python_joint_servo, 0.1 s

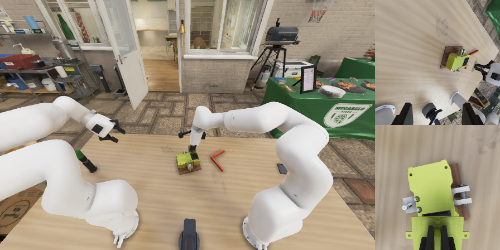R joints 17 11 19 114 11 56 -66, 447 -5 171, -14 17 -98, 99 10 -12, 7. L joints -16 -8 -21 118 31 96 -15, 401 424 301, 0 -68 -73, 43 -66 62, 60. Camera -76 4 816, 75 4 -66, 5 -100 0
right.servo_j([0.298, 0.194, 0.330, 1.994, 0.196, 0.980, -1.146])
right.gripper.move(0.007)
left.servo_j([-0.272, -0.136, -0.372, 2.061, 0.540, 1.681, -0.264])
left.gripper.move(0.060)

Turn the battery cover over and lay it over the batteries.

right.servo_j([0.355, 0.188, 0.331, 2.063, -0.006, 0.903, -1.121])
right.gripper.move(0.000)
left.servo_j([-0.295, -0.140, -0.391, 1.997, 0.405, 1.664, -0.341])
